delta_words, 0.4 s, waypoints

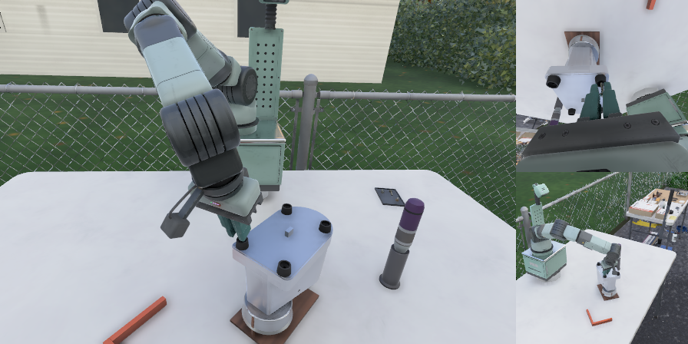R -21 315 401, 18 92 35, -89 0 46, 11. Camera 551, 2 45 89, 100 -4 0

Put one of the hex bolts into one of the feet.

R right 2 down 3 tipaway 0 close 11
